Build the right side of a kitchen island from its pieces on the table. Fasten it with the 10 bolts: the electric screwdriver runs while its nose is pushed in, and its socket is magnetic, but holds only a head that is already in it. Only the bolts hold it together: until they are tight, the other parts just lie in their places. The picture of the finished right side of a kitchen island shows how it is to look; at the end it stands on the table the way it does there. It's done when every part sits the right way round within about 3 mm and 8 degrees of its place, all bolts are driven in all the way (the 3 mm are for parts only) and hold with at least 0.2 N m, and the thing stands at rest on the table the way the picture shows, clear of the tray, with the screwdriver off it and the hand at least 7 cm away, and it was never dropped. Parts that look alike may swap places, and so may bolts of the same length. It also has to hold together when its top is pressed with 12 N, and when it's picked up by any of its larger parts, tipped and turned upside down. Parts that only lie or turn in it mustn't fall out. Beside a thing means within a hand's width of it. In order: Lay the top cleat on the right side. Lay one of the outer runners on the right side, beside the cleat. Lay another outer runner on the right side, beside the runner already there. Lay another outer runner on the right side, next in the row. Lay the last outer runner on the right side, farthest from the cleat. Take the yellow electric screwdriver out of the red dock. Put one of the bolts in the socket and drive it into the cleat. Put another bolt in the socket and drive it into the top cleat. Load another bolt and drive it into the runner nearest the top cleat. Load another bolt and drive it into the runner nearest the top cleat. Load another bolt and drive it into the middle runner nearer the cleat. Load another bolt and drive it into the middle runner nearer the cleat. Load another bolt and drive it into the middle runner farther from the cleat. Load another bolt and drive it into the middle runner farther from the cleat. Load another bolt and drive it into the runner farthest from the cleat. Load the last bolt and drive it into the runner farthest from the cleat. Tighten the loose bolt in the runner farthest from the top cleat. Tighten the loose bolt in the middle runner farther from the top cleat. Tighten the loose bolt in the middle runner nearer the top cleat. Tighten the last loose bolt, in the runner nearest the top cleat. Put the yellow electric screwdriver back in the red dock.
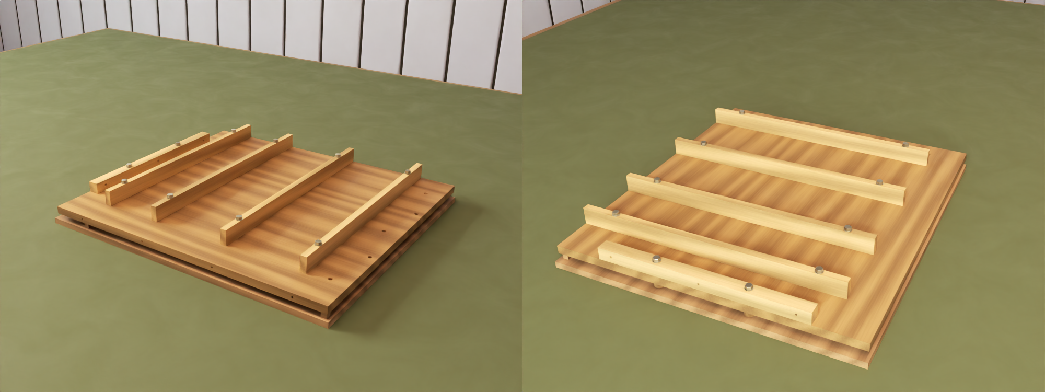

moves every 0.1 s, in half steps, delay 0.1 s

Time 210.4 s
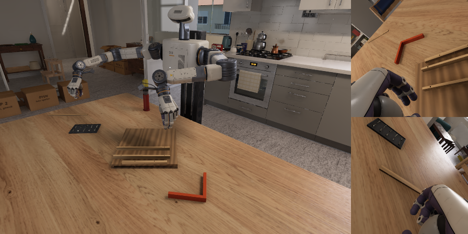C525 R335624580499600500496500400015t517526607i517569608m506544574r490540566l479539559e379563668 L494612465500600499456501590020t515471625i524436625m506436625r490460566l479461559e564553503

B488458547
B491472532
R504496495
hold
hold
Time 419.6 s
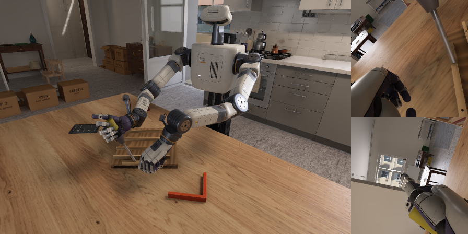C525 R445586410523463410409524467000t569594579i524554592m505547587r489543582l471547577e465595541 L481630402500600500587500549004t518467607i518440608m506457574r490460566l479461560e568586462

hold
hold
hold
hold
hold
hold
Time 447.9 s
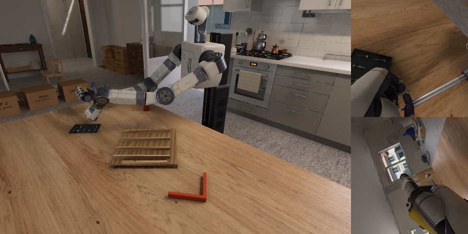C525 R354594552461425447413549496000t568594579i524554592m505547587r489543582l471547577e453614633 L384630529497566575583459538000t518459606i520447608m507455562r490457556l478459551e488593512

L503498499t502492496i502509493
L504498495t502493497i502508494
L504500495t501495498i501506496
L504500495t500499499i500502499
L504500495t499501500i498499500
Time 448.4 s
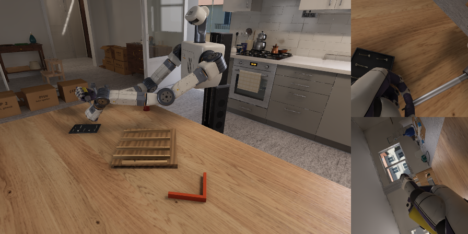C525 R355594551460425447413549496000t568594579i524554591m505547587r489543582l471547577e454614632 L385630528497566575583460538000t517459606i519447608m507455562r490457556l478459551e489594511

L503500495t500504500i500496500
L503500493t500506501i499494500m500500501
L504494486t500507500i499493500m500501505r500502504l501502502
L504490482m500501506r500501504l500502505
L502490486m500500506r499500505l500501504
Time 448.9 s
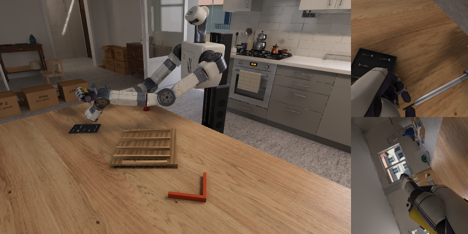C525 R355594551460425448413549496000t568594579i523554591m505547587r489543582l471547577e454615631 L386629525497565576583460538004t517466606i518439608m507456567r490459559l479460553e490594510

Lm500500506r500501505l500501503
Lm499500505r500501505l500500504
Lm499500502r500502504
Lm500500502r500500502
Lr500500501l501500502
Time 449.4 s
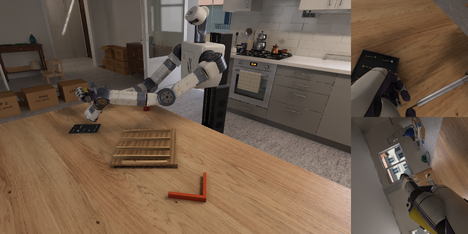C525 R355594551460425448413549496000t568594579i523554591m505547587r489543582l471547577e454615631 L386629524497565576583460538005t517467606i518438608m507456573r490460566l479461559e489594510

hold
Lm500500501
hold
hold
hold
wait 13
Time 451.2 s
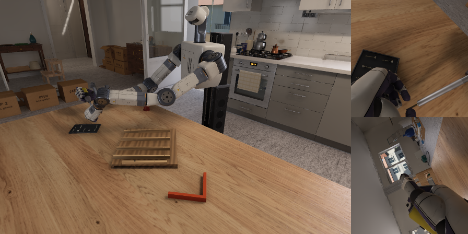C525 R355594551460425448413549496000t568594579i523554591m505547587r489543582l471547577e454615631 L386629524497566576583460538005t517467606i518438608m506456574r490460566l479461560e489594510

hold
hold
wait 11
L501498498
R513490491506496507500 L502490486497502501500
R527478479513492515500 L505480469493504501500
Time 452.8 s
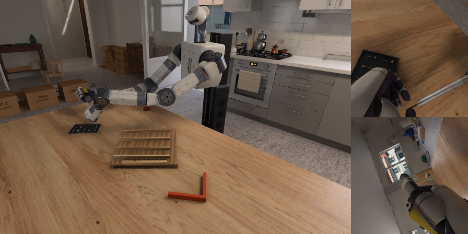C525 R355594551460425448413549496000t568594579i523554591m505547587r489543582l471547577e454615632 L386629524497566575583460538005t517467606i518438608m506456574r490460566l479461560e489594509

R545462464521488527500 L508476459480512506500
R558452450528484535500 L510484460467522509500
R566448443533482539500 L509490467459530512500i500501500
R568446439533480542500 L510492469455532512500
R567444441533480542500 L510494469454532514500
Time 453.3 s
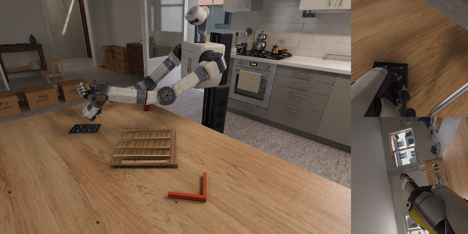C525 R368585540486430430404527493000t568594579i523554591m505547587r489543582l471547577e450611637 L388626515503581559591473532005t517467606i518439608m506456574r490460566l479461560e490591505

R569444442533478542500 L512496470454532514500
R569444442535480543500 L512496470455532512500t501498499i501502499m500500499r500500499l500500499
R570444440534480545500 L512496470455532512500t500499500i500501500m500500501r499500500l500500499
R567442441533480542500 L511496472457530513500r499500500l499500500
R564444443533480539500i499498495 L510498474459528512500m500500501r500500501l500500501
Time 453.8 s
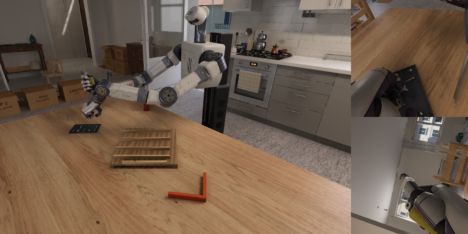C525 R386573525520453414402495480000t568594579i523554591m505547586r489543582l471547577e441599640 L390625506505597523599492513003t518466606i518440607m507456574r490460566l479461559e493592500

R554450455527484532500 L507496479465524510500
R539462467520488524500 L505498485474518508500l501500500
R521480483511494514500 L504498491485510504500
R510488493i501497495m500499493
hold
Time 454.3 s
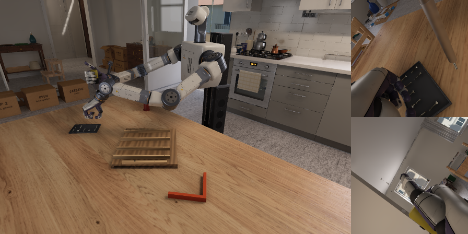C525 R397565516537474411407479468000t568594579i521554591m505546586r489543582l471547577e435589640 L391625501500600500600500498003t517466606i518440608m507456575r490460566l479461560e496593497

R500498500502500501500 L499500502
R500498500
hold
B500502503
B497508514
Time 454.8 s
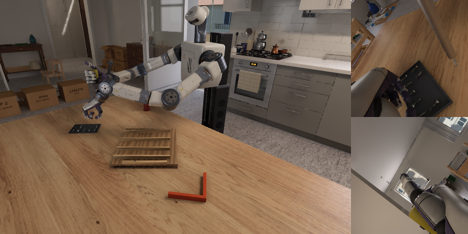C525 R397565516537474411408479468000t568594579i521554591m505546586r489543582l471547577e435588639 L391625501500600500600500499003t517466606i518440608m507456575r490460566l479461560e496593497

B493519532
B490528548
B489533555
B492529549
R498498504502500501500 B496519532
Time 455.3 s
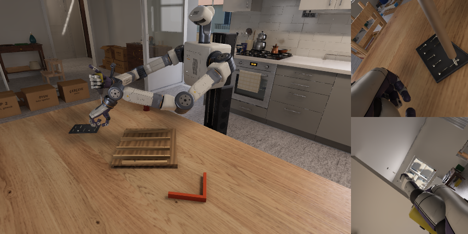C525 R419565486549475417413479455000t568594579i521554591m505546586r489543582l471547577e439588611 L415625471500600500599500512003t517466606i518440608m507456575r490460566l479461560e521593480

B498509516
B498509516
L497498505 B497519531
B495529548
B495533555
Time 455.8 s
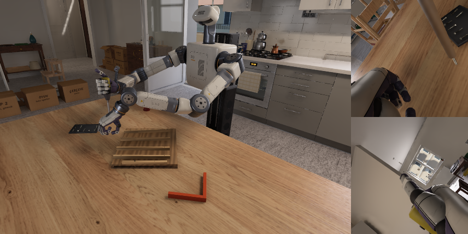C525 R433565469557474422418479447000t568594579i521554591m505546586r489543582l471547577e443588593 L431625453501600499598500522003t517466606i518440608m507456575r490460566l479461560e538593470

B497530549
B499519531
B500510515
B500510517
B500520532
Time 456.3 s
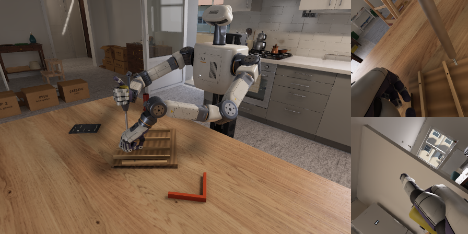C525 R458565444566475430425479437000t568594579i521554591m505546586r489543582l471547577e450588572 L458625428500600500594500534003t517466606i518440608m507456575r490460566l479461560e558593460

B500530548
B501534554
B503530546
B503519529
hold
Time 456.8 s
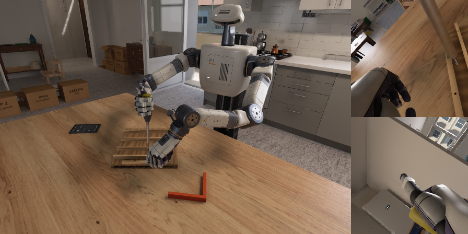C525 R491565416577475441436479426000t568594579i521554591m505546586r489543582l471547577e462588542 L493625400500600500588500548003t517466606i518440608m507456575r490460566l479461560e586593449

hold
hold
hold
hold
hold
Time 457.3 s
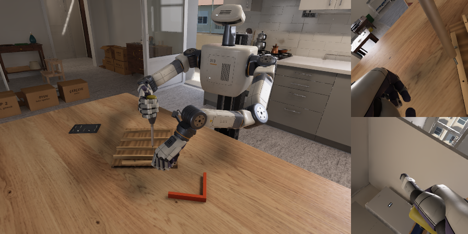C525 R491565416577475441436479426000t568594579i521554591m505546586r489543582l471547577e462588542 L494625401500600500587500549003t517466606i518440608m507456575r490460566l479461560e586593449

hold
hold
hold
hold
hold
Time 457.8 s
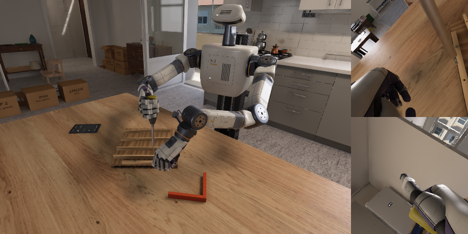C525 R491565416577475441436479426000t568594579i521554591m505546586r489543582l471547577e462588542 L494625400500600500587500549003t517466606i518440608m507456575r490460566l479461560e586593449

hold
hold
hold
R502510501 L503506499
R502528501 L505518498
R503542499 L508526497
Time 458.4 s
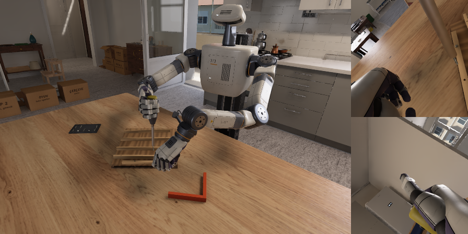C525 R491566416577475441436479426000t568594579i521554591m505546586r489543582l471547577e462589542 L494626400500600500587500549003t517466606i518440608m507456575r490460566l479461560e587594449

R503540499 L505526498
R502528501499500502500 L503518499
R501516503
R502508501
R502506501
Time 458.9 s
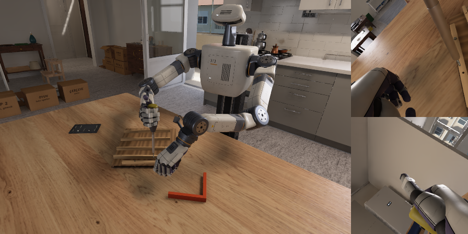C525 R491574416577475441436479426000t568594579i521554591m505546586r489543582l471547577e464591542 L495630400500600500587500549003t517466606i518440608m507456575r490460566l479461560e587595450

R501506498
R500508500
hold
hold
hold
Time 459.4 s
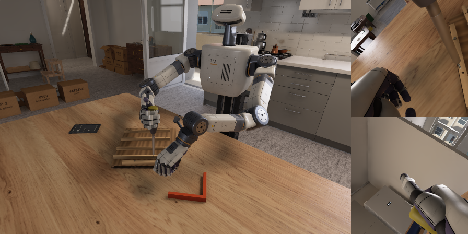C525 R491575416577475441436479426000t568594579i521554591m505546586r489543582l471547577e464592542 L495630400500600500587500549003t517466606i518440608m507456575r490460566l479461560e587595450

hold
hold
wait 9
R500500500
hold
hold
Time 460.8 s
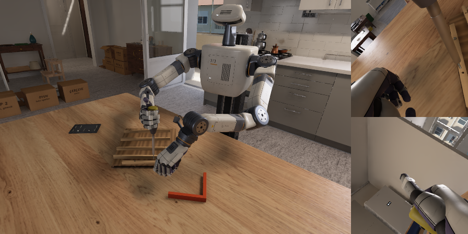C525 R491576416577475441436479426000t568594579i521554591m505546586r489543582l471547577e464592542 L495630400500600500587500549003t517466606i518440608m507456575r490460566l479461560e587595450

hold
hold
hold
hold
hold
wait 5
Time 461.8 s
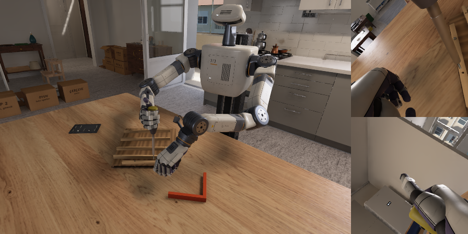C525 R491576416577475441436479426000t568594579i521554591m505546586r489543582l471547577e464592542 L495630400500600500587500549003t517466606i518440608m507456575r490460566l479461560e587595450

hold
hold
hold
hold
hold
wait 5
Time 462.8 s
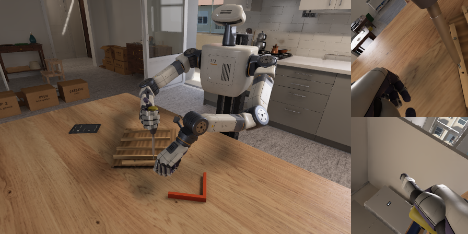C525 R491576416577475441436479426000t568594579i521554591m505546586r489543582l471547577e464592542 L495630400500600500587500549003t517466606i518440608m507456575r490460566l479461560e587595450

hold
R502500501
R504504502
R505506503
R504506502
R502506501
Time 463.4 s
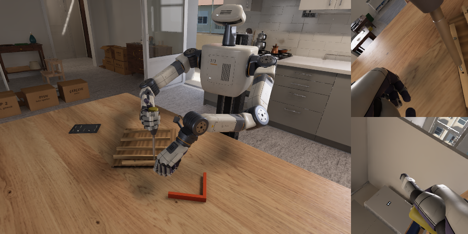C525 R492577416577475441436479426000t568594579i521554591m505546586r489543582l471547577e464592542 L495630400500600500587500549003t517466606i518440608m507456575r490460566l479461560e587595450

R501508503
R502506501
R500504500
R500502500
R500504500
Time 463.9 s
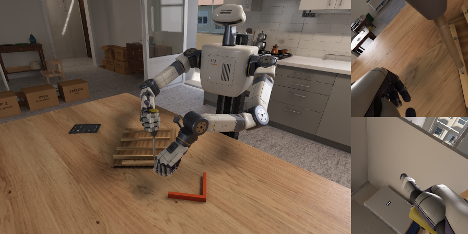C525 R492578416577475441436479426000t568594579i521554591m505546586r489543582l471547577e465593542 L495630400500600500587500549003t517466606i518440608m507456575r490460566l479461560e587595450

hold
hold
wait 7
R502500501
R502502501
hold
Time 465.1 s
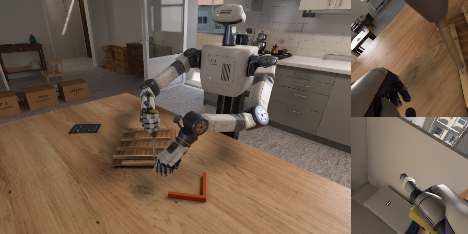C525 R492579416577475441436479426000t568594579i521554591m505546586r489543582l471547577e465593542 L495630400500600500587500549003t517466606i518440608m507456575r490460566l479461560e587595450

hold
R500500500
hold
hold
hold
hold
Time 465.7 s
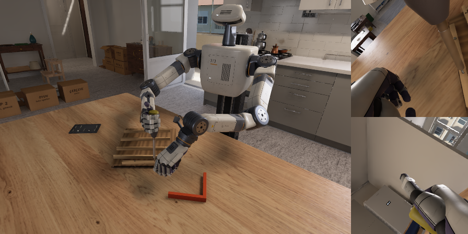C525 R492580416577475441436479426000t568594579i521554591m505546586r489543582l471547577e465593542 L495630400500600500587500549003t517466606i518440608m507456575r490460566l479461560e587595450

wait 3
R502500501
R502502501
R502504501
R500506500
R500506500
R500504500
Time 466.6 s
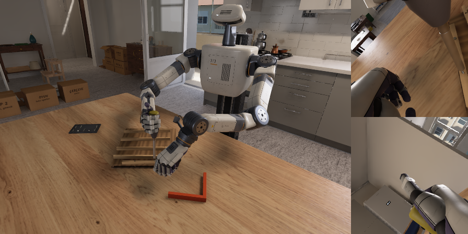C525 R492581416577475441436479426000t568594579i521554591m505546586r489543582l471547577e465594542 L495630400500600500587500549003t517466606i518440608m507456575r490460566l479461560e587595450

R502502501
R502504501
R500504500
R500504500
R502502501
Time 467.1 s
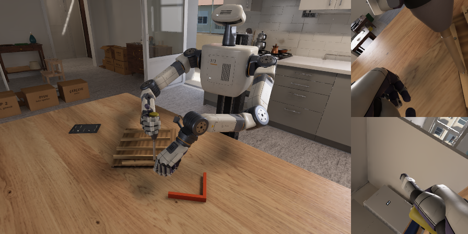C525 R492582416577475441436479426000t568594579i521554591m505546586r489543582l471547577e466594542 L495630400500600500587500549003t517466606i518440608m507456575r490460566l479461560e587595450

R502502501
hold
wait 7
R500504500
R502506501
R503508499
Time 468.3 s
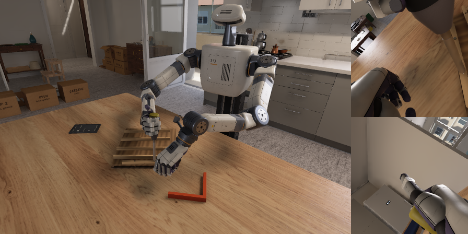C525 R492583416577475441437478426000t568594579i521554591m505546586r489543582l471547577e466594542 L495630400500600500587500549003t517466606i518440608m507456575r490460566l479461560e587595450

R501512498 L500502500
R502514496
hold
R501512498
hold
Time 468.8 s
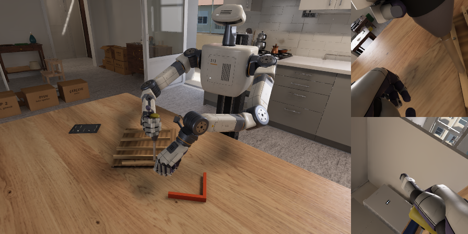C525 R493583416577476441437478426000t568594579i521554591m505546586r489543581l471547576e466594542 L495630400500600500587500549003t517466606i518440608m507456575r490460566l479461560e587595450

hold
hold
hold
hold
hold
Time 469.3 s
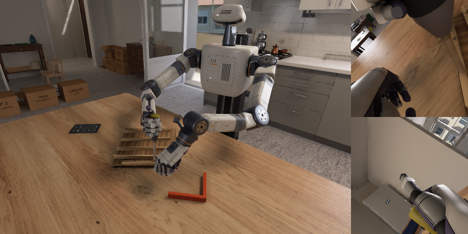C525 R493584416577476441437478426000t568594579i521554591m505546586r489543581l471547576e466594542 L495630400500600500587500549003t517466606i518440608m507456575r490460566l479461560e587595450

hold
hold
hold
hold
hold
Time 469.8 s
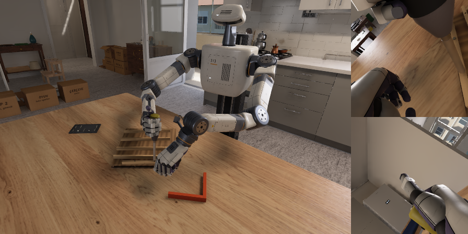C525 R493584416577476441437478426000t568594579i521554591m505546586r489543581l471547576e466594542 L495630400500600500587500549003t517466606i518440608m507456575r490460566l479461560e587595450

hold
hold
hold
hold
hold
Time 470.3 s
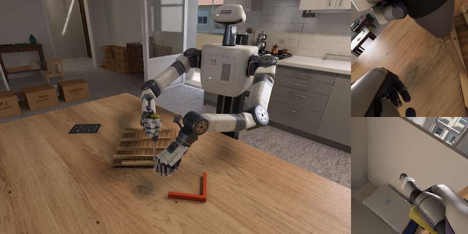C525 R493584416577476441437478426000t568594579i521554591m505546586r489543581l471547576e466594542 L495630400500600500587500549003t517466606i518440608m507456575r490460566l479461560e587595450

hold
hold
hold
hold
hold
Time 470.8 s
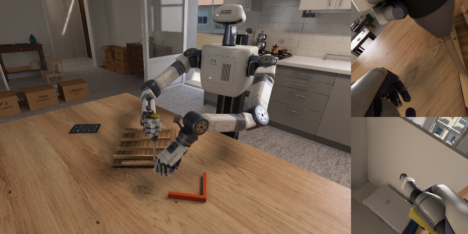C525 R493584416577476441437478426000t568594579i521554591m505546586r489543581l471547576e466594542 L495630400500600500587500549003t517466606i518440608m507456575r490460566l479461560e587595450

hold
hold
hold
hold
hold
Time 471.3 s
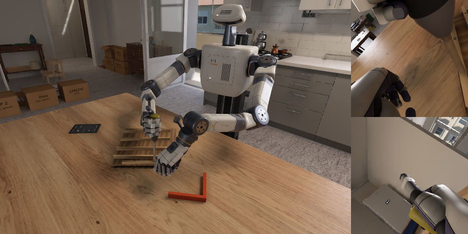C525 R493584416577476441437478426000t568594579i521554591m505546586r489543581l471547576e466594542 L495630400500600500587500549003t517466606i518440608m507456575r490460566l479461560e587595450

R500512500
R500516500
hold
hold
hold
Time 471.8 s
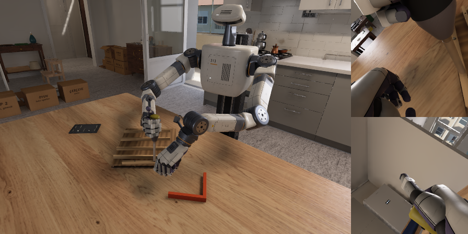C525 R493584416577476441437478426000t569594579i521554591m505546586r489543581l471547576e466595542 L495630400500600500587500549003t517466606i518440608m507456575r490460566l479461560e587595450

R498512499
hold
R499512497
hold
R499514497
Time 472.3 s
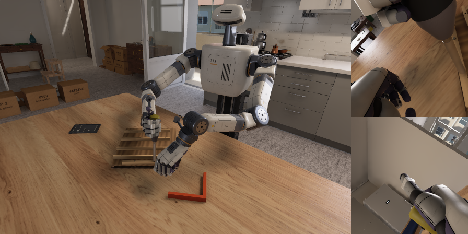C525 R493585416577476441437478426000t569594579i521554591m505546586r489543581l471547576e466595541 L495630400500600500587500549003t517466606i518440608m507456575r490460566l479461560e587595450

hold
hold
hold
R498512499
hold
